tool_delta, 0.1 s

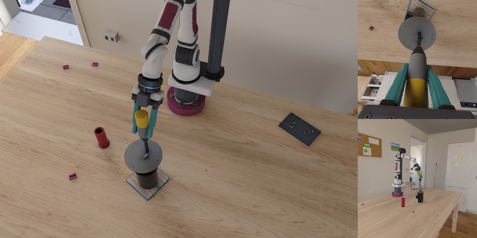R -112 787 513, -19 87 -46, 93 1 -37, 37. Camera 1118, 0 82 58, 100 1 0

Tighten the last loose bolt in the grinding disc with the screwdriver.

R501500502500500500490
